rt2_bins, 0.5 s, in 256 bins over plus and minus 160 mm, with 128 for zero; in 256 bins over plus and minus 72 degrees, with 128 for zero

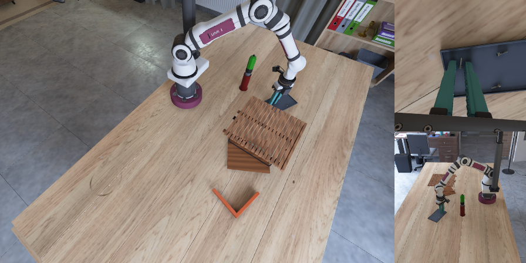R 402 224 15, 0 0 -100, 63 77 0, 13. Camera 410 -489 725, -28 41 -87, 82 57 0

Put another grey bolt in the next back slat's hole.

0 131 125 142 139 143 129 213
